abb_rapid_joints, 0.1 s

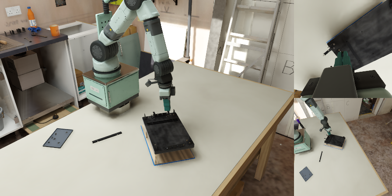R joints -8 35 -5 125 23 17 -48, 399 10 142, 7 6 -100, 50 -86 -2, 6. Camera 1074 -874 838, -59 64 -50, 75 66 -3
MoveAbsJ [-8.0,35.4,-5.1,125.1,23.1,16.8,-47.6], vmax, fine, tool0;
g_MoveTo 6.1;

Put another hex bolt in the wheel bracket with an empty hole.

MoveAbsJ [-7.2,37.3,-3.5,125.2,23.1,14.8,-48.9], vmax, fine, tool0;
g_MoveTo 0.0;
